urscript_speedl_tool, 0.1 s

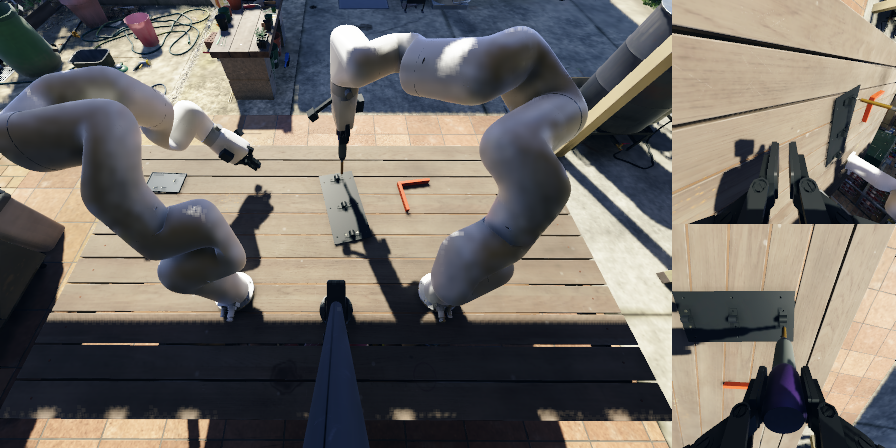R 21 549 614, -1 100 0, -21 0 98, 34. L -313 692 615, 61 79 -4, 79 -61 7, 10. Camera 788, 0 89 46, 100 0 0

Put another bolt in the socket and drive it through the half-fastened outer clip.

speedl(in_tool([0.001, 0.000, 0.000, 0.00, 0.00, 0.00]), a=5) # right
rq_move(255) # right
speedl(in_tool([0.036, -0.156, -0.108, 0.32, 0.12, -1.53]), a=5) # left
rq_move(226) # left
